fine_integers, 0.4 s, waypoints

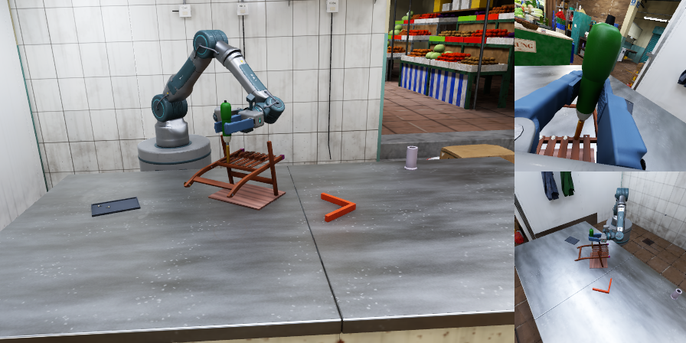R 627 254 248, 69 -72 -7, -73 -69 0, 25. Base. Camera 1924 324 534, -95 3 -32, 5 100 -3
62692,25444,24759,18147,-7773,16831,2519,0,0,0

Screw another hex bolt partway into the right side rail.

66293,21678,23153,22263,-9594,12869,0,-1,2,0
